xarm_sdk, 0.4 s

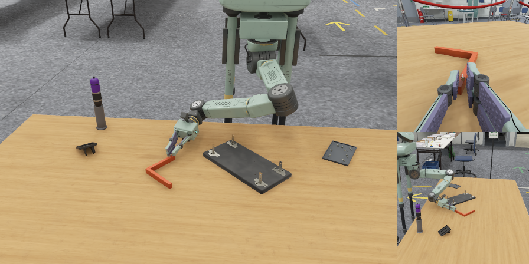R 682 -337 35, 90 -34 -26, -35 -94 0, 12. Base. Camera 1841 -113 788, -86 -9 -50, -10 99 -1
arm.set_servo_cartesian([681.5, -336.9, 35.2, -179.6, -74.8, -20.8])
arm.set_gripper_position(86)
base.move(0.0, 0.0, 0.0)

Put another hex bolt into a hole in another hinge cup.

arm.set_servo_cartesian([686.4, -337.4, 33.6, -179.6, -74.8, -21.2])
base.move(0.0, -0.1, 0.0)
